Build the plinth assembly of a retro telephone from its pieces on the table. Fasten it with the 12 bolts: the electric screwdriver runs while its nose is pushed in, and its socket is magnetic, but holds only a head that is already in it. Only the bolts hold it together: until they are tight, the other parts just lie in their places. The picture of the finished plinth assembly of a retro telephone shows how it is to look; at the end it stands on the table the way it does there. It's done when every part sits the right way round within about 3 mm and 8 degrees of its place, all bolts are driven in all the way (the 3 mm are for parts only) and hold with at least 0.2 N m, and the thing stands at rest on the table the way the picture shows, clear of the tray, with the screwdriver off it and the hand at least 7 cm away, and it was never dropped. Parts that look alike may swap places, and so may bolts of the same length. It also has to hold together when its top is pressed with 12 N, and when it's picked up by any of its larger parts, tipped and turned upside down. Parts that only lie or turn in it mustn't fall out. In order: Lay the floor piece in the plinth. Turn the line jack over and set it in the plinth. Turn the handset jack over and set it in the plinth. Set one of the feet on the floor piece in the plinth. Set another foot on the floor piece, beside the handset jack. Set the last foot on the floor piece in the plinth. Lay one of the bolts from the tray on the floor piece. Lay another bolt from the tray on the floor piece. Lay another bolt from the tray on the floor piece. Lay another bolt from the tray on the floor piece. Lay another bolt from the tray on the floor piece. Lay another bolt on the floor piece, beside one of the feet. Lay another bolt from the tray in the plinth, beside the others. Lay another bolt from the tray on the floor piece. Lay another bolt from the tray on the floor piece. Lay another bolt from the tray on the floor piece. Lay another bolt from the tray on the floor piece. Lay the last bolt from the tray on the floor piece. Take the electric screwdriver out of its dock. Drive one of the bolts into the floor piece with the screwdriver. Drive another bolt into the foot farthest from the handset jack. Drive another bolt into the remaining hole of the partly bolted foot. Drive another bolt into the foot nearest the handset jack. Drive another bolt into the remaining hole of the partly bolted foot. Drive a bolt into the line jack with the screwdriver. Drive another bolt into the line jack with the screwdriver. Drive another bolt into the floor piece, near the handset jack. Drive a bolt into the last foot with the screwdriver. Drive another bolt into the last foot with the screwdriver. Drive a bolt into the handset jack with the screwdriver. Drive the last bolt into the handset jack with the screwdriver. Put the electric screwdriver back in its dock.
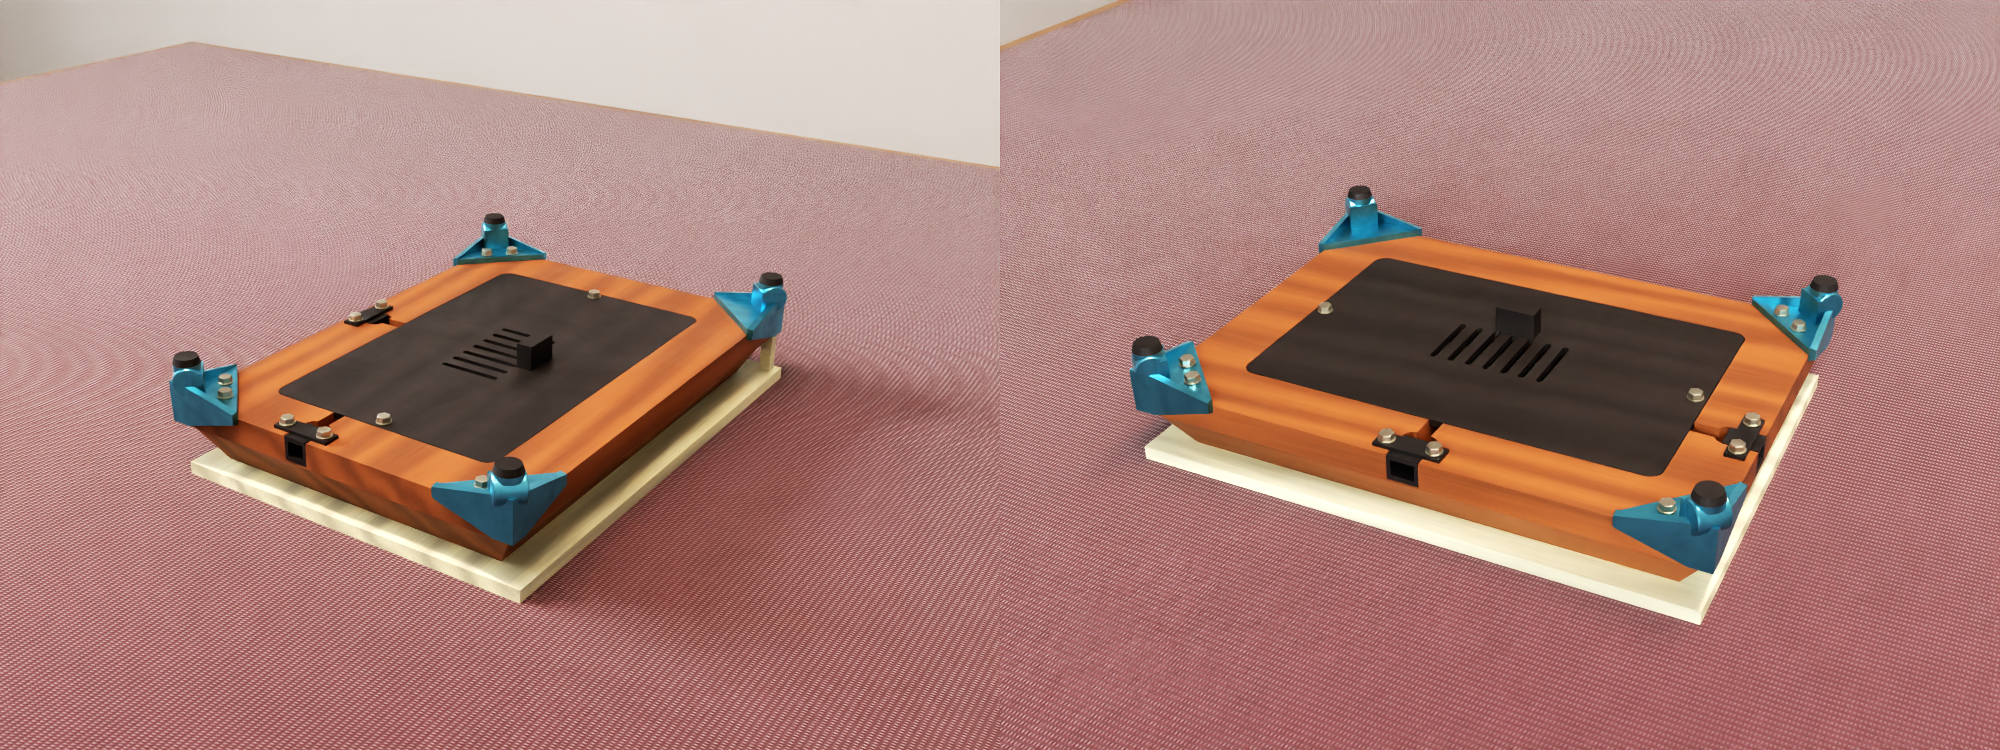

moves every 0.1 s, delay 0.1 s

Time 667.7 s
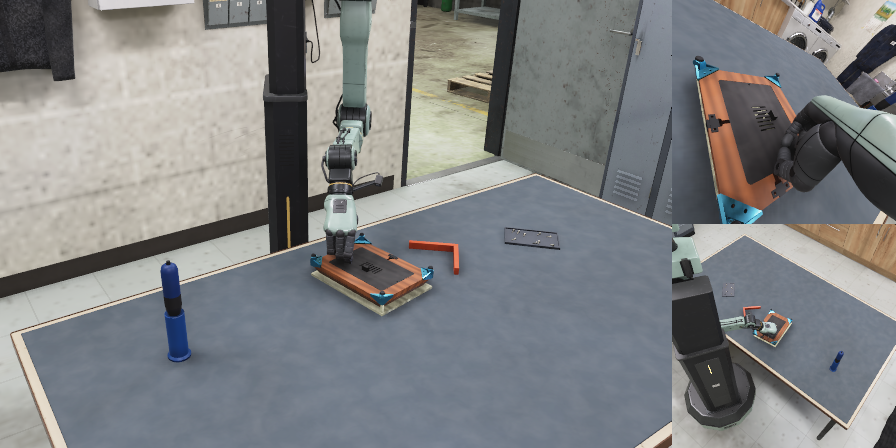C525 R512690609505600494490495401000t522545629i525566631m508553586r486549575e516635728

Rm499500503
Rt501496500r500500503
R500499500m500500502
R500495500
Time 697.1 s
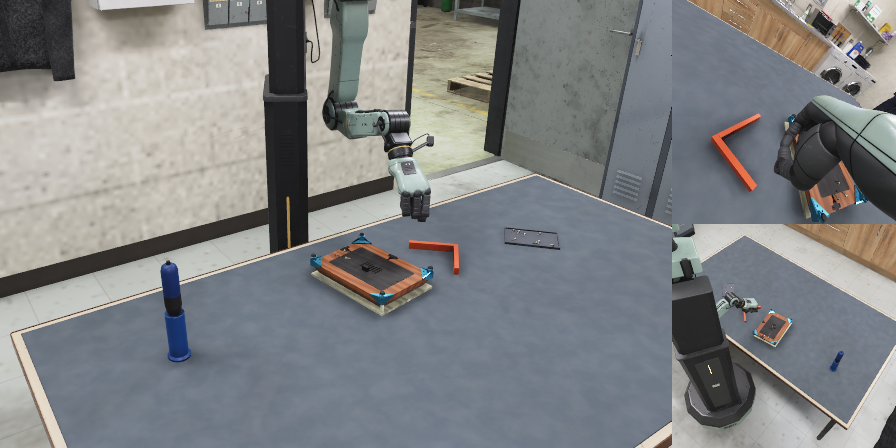C525 R555672631507600496518495402000t523547628i525563631m508552584r486549575e506633739

R470501491500517501500
R470501491500517501500
R469503492500517501500
R470505492500517501500
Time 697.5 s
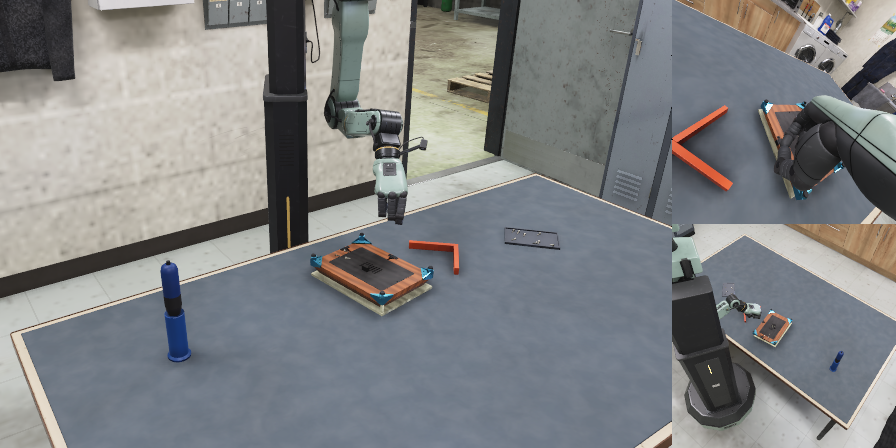C525 R542673627506600494492495400000t523547628i525563631m508552584r486549575e507633741

R471505492500517501500
R471505492500517501500
R470506492500517501500
R470508492500517501500t499501499
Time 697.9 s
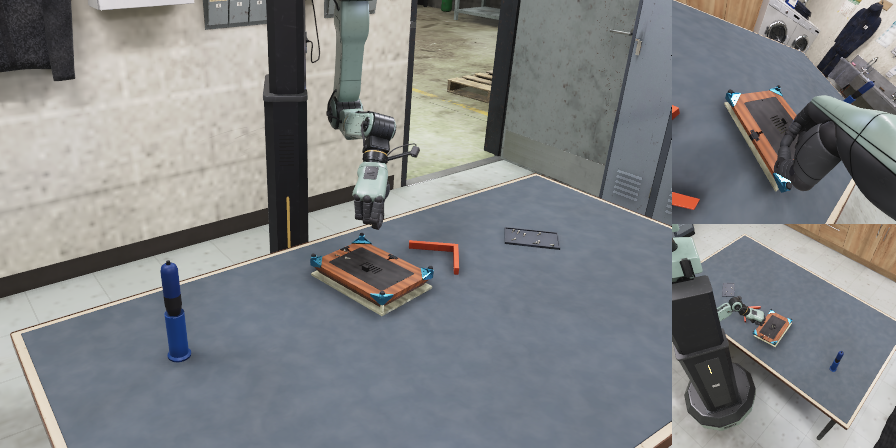C525 R528675624505600493467495406000t523547628i525563631m508552584r486549575e509633740

R470511492500517501500
R476515493500513501500
R485518495500509501500t500501500
R492514497500505501500
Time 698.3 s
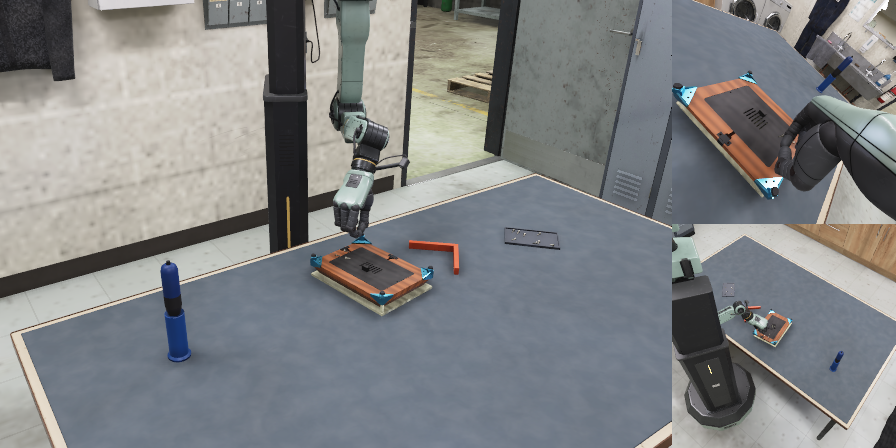C525 R517680620503600492447495415000t522547628i525563631m508552584r486549575e512633738

R497506499
hold
R500500500500500501500i500498499
hold
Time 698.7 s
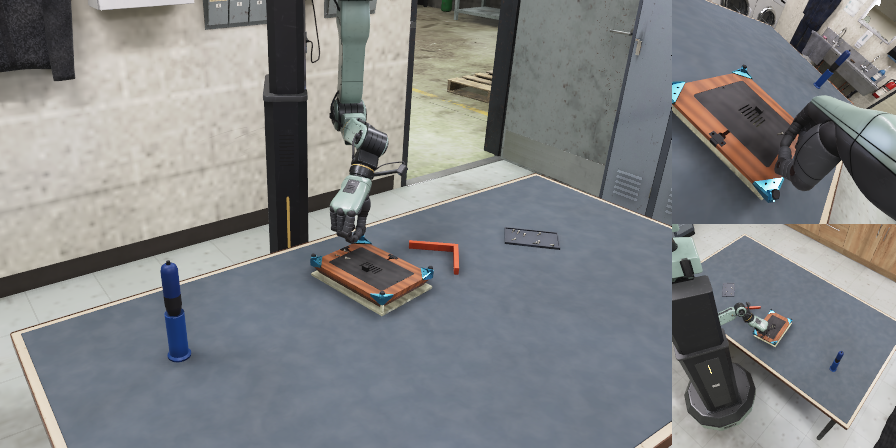C525 R515682620502600492445495417000t522547629i525563631m508552584r486549575e512634737

hold
hold
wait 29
R500506500
R501515500
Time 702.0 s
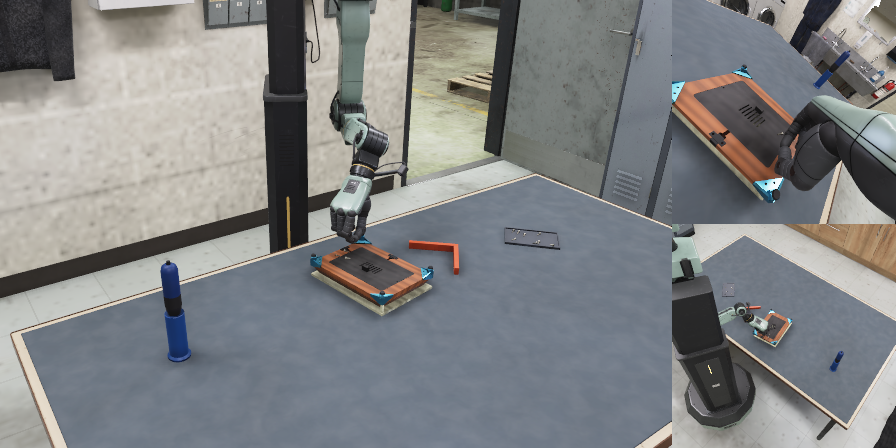C525 R516683620502600492445495417000t522547629i525562631m508552584r486549575e512634737

R501516500
R500511500
R500507500
R500506499t501501499
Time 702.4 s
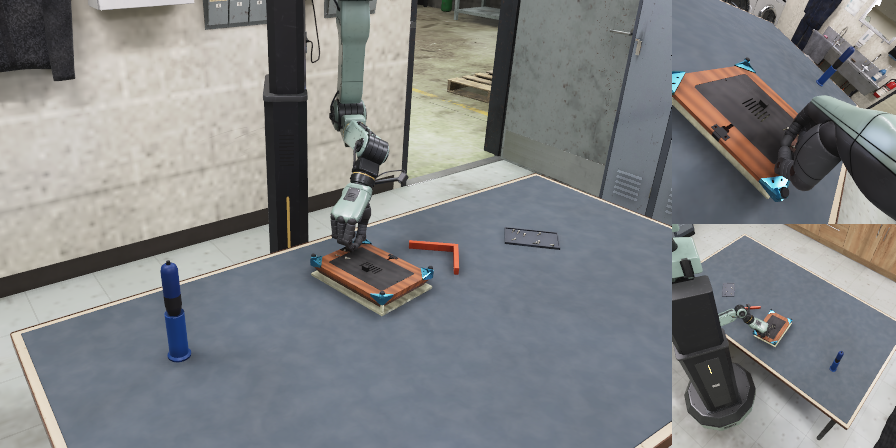C525 R516688620502600492445495417000t522547629i525562631m508552584r486549575e512634737

R500504499
hold
hold
hold
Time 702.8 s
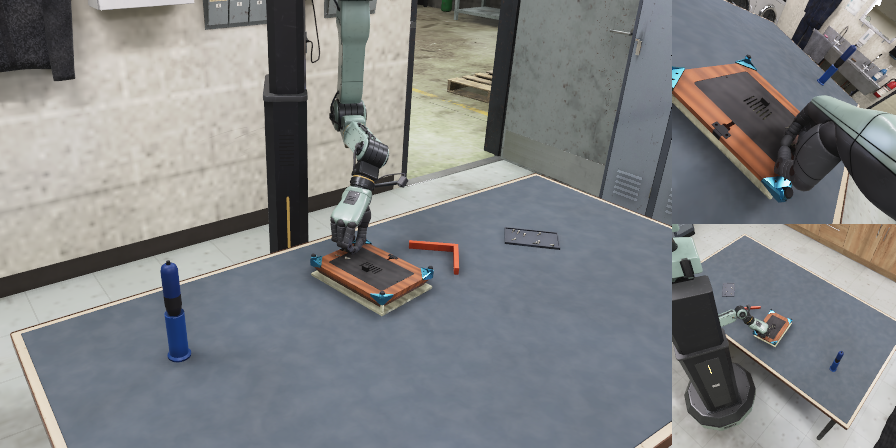C525 R516690619502600492445495417000t522547628i525562631m508552584r486549575e512634737

hold
hold
Rt500501500i500499500
Rt500499500i500501500
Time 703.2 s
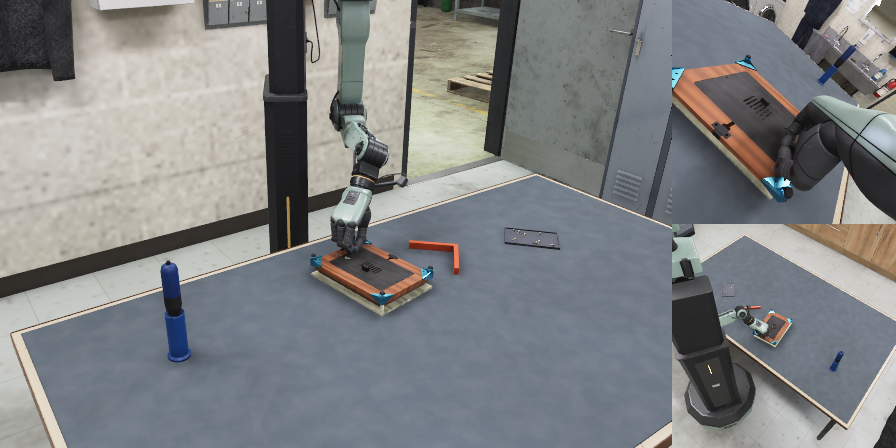C525 R516690619502600492445495417000t522547628i525562631m508552584r486549575e512634737

hold
Rt500499500
Rt500496500i499506500m500500502r500500502
Rt500494500i499508500m500500504r500500503
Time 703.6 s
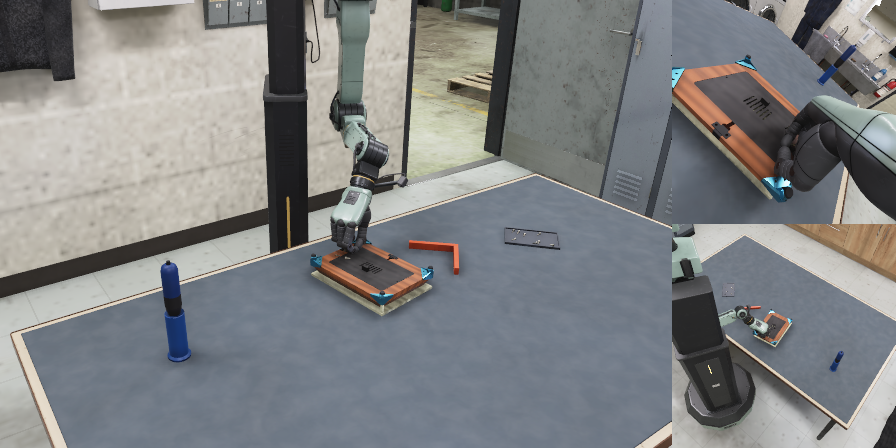C525 R516690619502600492445495417000t522546629i525563631m508552584r486549575e512634737

Rr500500503
Rm499500503r500500502
Rt500498500
Rr500500501
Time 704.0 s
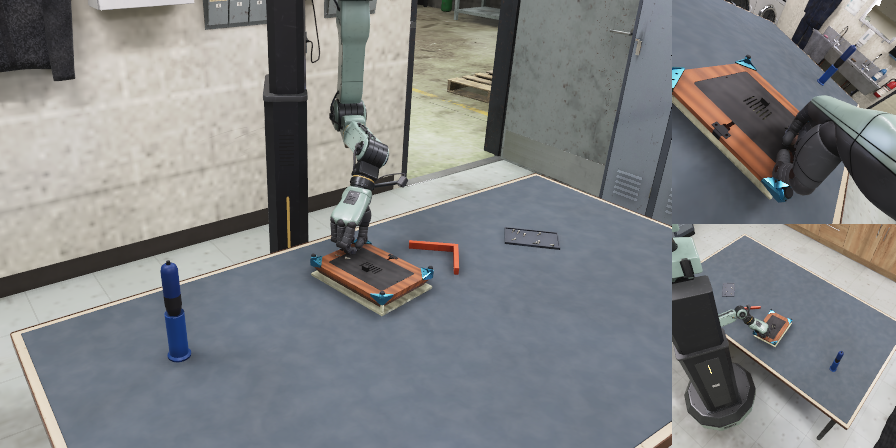C525 R516690619502600492445495417002t522541628i524571631m508552588r486549579e512634737

R500497500
R499494500
R497491502t500501500
R494489504t500502500
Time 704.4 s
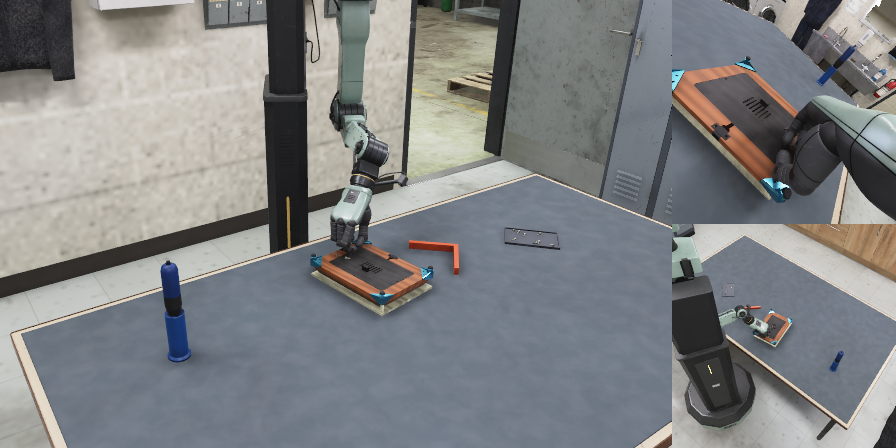C525 R516689619502600492445494417003t522539628i524571631m508552589r486549579e512634737

R492489505
R492490505
R495494504
hold
